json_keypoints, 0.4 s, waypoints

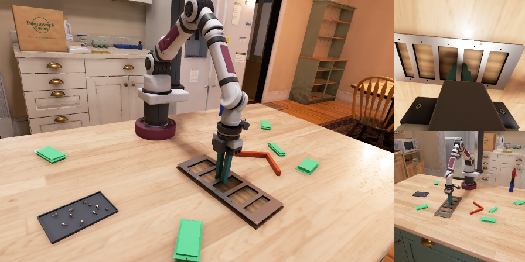R 428 2 25, 0 0 -100, -99 -11 0, 13. Camera 863 -447 431, -73 56 -39, 58 81 9
{"arm": {"points": [427.9, 2.3, 145.3, 444.1, 3.6, 25.3, 411.7, 0.0, 25.3]}}

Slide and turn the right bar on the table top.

{"arm": {"points": [423.1, 1.1, 141.5, 431.9, 0.8, 21.4, 411.6, 0.6, 21.6]}}
